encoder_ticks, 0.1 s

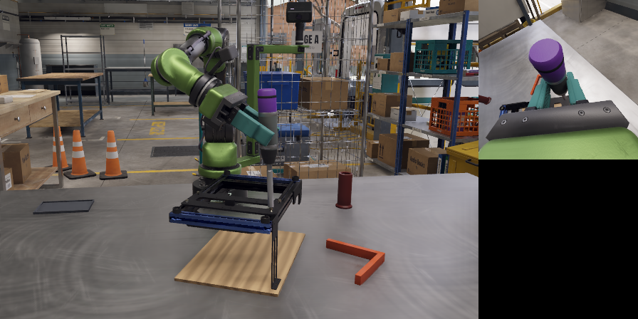R joints 54 33 -12 72 38 95 53, 414 -370 292, 79 30 -53, 33 -94 -4, 34. Camera 859 -1052 431, -58 78 -22, 80 60 0
2658,2427,1913,2869,2480,3124,2656,34

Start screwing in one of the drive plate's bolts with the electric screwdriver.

2658,2427,1913,2875,2483,3121,2652,0
